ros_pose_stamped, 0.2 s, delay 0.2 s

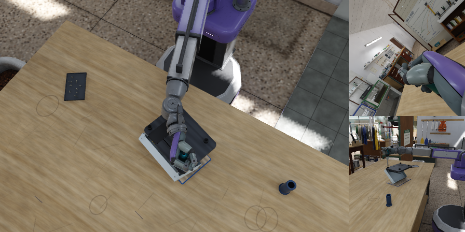R 800 407 361, 14 99 2, 99 -14 0, 0, tips 37 65 101, 19 32 74, 6 29 74, -8 25 70, -22 29 72. Base. Camera 1023 477 1300, -33 -22 -92, -53 85 -2
pose: {position: {x: 0.8003, y: 0.4066, z: 0.3605}, orientation: {x: -0.526, y: -0.461, z: -0.540, w: 0.469}}
gripper: {position: 0.0000}
thumb: {thumb_x: 0.0369, thumb_y: 0.0654, thumb_z: 0.1014}
index: {index_x: 0.0185, index_y: 0.0316, index_z: 0.0739}
middle: {middle_x: 0.0061, middle_y: 0.0288, middle_z: 0.0740}
ring: {ring_x: -0.0085, ring_y: 0.0254, ring_z: 0.0702}
little: {little_x: -0.0217, little_y: 0.0288, little_z: 0.0717}
base: {forward: 0.0000, left: 0.0000, turn_left: 0.000}

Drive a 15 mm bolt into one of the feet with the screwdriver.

pose: {position: {x: 0.7996, y: 0.4065, z: 0.3546}, orientation: {x: -0.527, y: -0.462, z: -0.539, w: 0.468}}
thumb: {thumb_x: 0.0340, thumb_y: 0.0670, thumb_z: 0.1010}
index: {index_x: 0.0186, index_y: 0.0314, index_z: 0.0733}
middle: {middle_x: 0.0064, middle_y: 0.0288, middle_z: 0.0720}
ring: {ring_x: -0.0075, ring_y: 0.0284, ring_z: 0.0522}
little: {little_x: -0.0177, little_y: 0.0279, little_z: 0.0467}
base: {forward: 0.0001, left: 0.0000, turn_left: 0.000}
